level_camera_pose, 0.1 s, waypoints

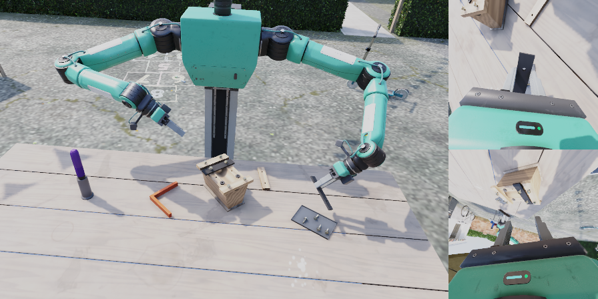R -140 630 968, 76 65 -6, -26 38 89, 51. L 389 767 847, -64 77 8, 68 52 52, 30. Base. Camera 1659, 2 59 81, 100 -4 0
R465657492576565494474538589051 L597692462436577508568552552030 B500500500

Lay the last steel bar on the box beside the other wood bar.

R476656486586550493482543588051 L586687464425566509557558558020
